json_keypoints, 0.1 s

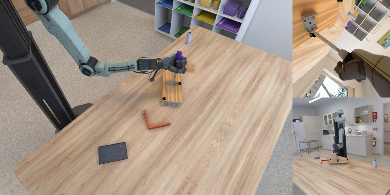R 727 -328 227, 69 -72 -5, 72 69 -6, 0, tips 44 76 123, 27 49 77, 7 48 77, -13 45 71. Base. Camera 229 -986 945, 21 59 -78, 94 -34 0
{"arm": {"points": [643.7, -241.1, 233.8, 719.4, -334.5, 228.0, 733.8, -320.7, 226.9], "thumb": [44.0, 75.6, 123.3], "index": [27.0, 49.2, 77.4], "middle": [7.0, 48.3, 77.1], "ring": [-13.3, 45.3, 70.8]}, "base": [0.0, 0.0, 0.000]}

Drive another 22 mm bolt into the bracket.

{"arm": {"points": [644.9, -244.0, 233.2, 720.7, -337.4, 226.6, 735.0, -323.5, 225.5], "thumb": [43.6, 76.9, 122.5], "index": [27.5, 56.4, 70.1], "middle": [6.7, 56.2, 73.0], "ring": [-13.4, 47.1, 68.5]}}
